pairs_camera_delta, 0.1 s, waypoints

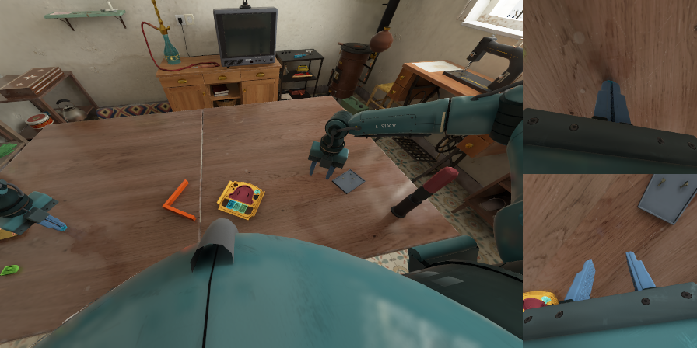R 214 -2 638, 0 64 77, 93 28 -23, 48. L -677 172 579, 0 64 77, 27 -74 61, 2. Base. Camera 581, 0 -63 -77

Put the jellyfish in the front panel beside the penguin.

R: position x=+0 y=+0 z=+0 rotation rx=+0.8 ry=+0.2 rz=-0.1 | L: position x=+14 y=-20 z=-16 grip=-2 | base forward=+0 left=+0 turn_left=+0.0
